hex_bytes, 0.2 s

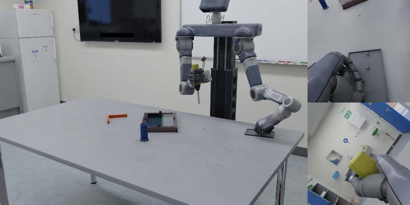R 237 261 1628, 24 -15 -96, -97 -7 -23, 0, tips 36 64 102, 20 35 71, 5 34 71, -9 29 68, -21 28 66. L 576 602 1628, 3 94 34, 100 -2 -4, 0, tips 18 -38 106, 19 -54 108, 7 -45 63, -10 -43 56, -22 -42 51. Base. Camera 602, -1 24 97, 100 2 0

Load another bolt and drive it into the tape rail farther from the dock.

800800800800800800FFF800800800800800800800800800800800800800800800800800800800800800FD08008008007F57D67FE80080D84280280A8327FE810818800800800
